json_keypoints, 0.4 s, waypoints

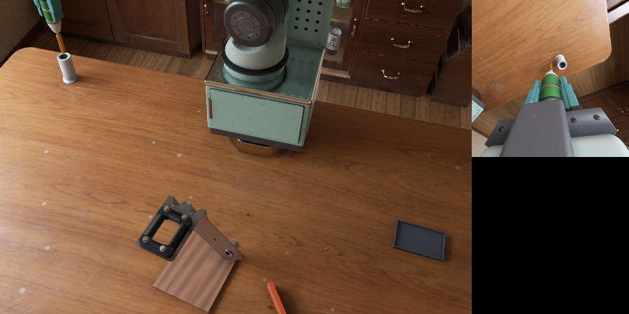R -19 -583 269, 0 -1 -100, -27 -96 1, 38. Camera 923 170 1002, -62 -16 -77, -26 96 1
{"arm": {"points": [-19.1, -582.4, 388.7, -11.0, -555.5, 268.6, -26.6, -610.9, 268.9]}}

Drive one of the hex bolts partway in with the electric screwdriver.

{"arm": {"points": [101.1, -472.0, 409.7, 107.7, -449.3, 289.7, 94.9, -495.1, 289.8]}}
